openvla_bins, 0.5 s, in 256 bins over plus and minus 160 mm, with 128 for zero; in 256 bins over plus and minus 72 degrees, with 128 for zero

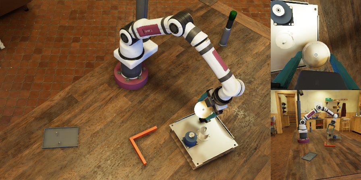R 288 79 1199, -18 36 92, -32 -90 29, 71. Camera 1880, 2 -61 -79

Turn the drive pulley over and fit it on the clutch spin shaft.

127 171 95 109 139 148 196
